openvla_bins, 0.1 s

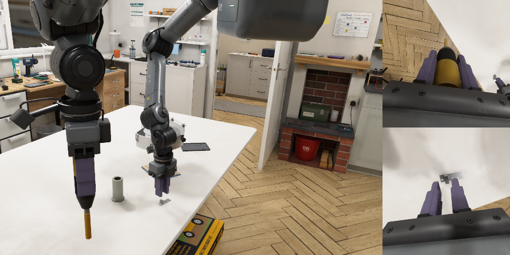R -105 231 1135, -6 94 33, 66 -21 72, 22. L -190 98 561, -5 94 33, -37 -33 87, 36. Base. Camera 652, 6 -94 -33

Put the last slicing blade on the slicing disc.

128 133 130 128 128 128 58 128 128 128 128 128 128 74 128 128 128
